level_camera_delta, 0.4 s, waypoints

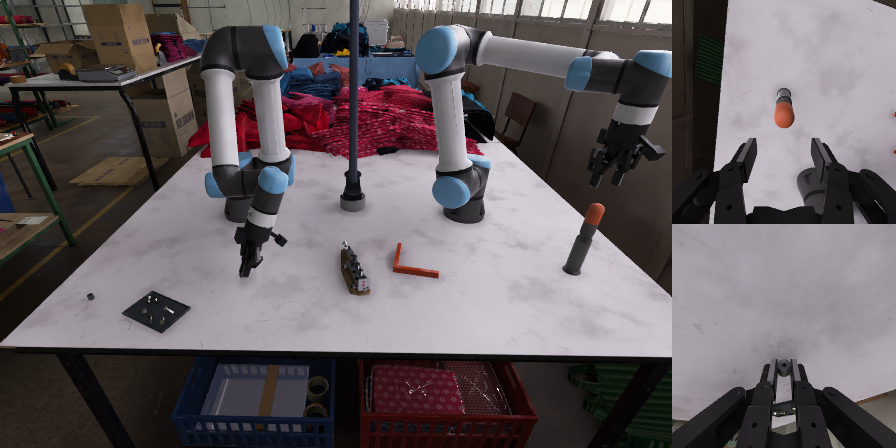R -271 644 825, -36 91 -20, 48 0 -88, 14. L 692 392 851, 0 100 0, -97 0 -23, 60. Camera 686, -1 52 85, 100 1 0

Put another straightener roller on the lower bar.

R577472490508508452498
